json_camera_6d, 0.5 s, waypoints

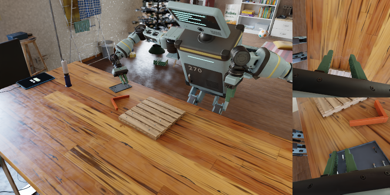R -156 -115 1656, 44 85 -28, -84 28 -47, 19. L 399 -3 1056, -1 85 53, -63 41 -66, 41. Base. Camera 818, 1 -85 -53
{"right": {"position": [-0.156, -0.115, 1.656], "rotation": [0.324, -0.442, -0.837, -0.839, 0.275, -0.470], "gripper": 0.019}, "left": {"position": [0.399, -0.003, 1.056], "rotation": [0.775, 0.342, -0.531, -0.632, 0.410, -0.658], "gripper": 0.041}, "base": [0.000, 0.000, 0.000]}

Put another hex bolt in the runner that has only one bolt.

{"right": {"position": [-0.156, -0.093, 1.669], "rotation": [0.310, -0.438, -0.843, -0.851, 0.267, -0.452], "gripper": 0.012}, "left": {"position": [0.398, -0.003, 1.056], "rotation": [0.775, 0.341, -0.532, -0.631, 0.409, -0.659], "gripper": 0.041}, "base": [0.000, 0.000, 0.000]}
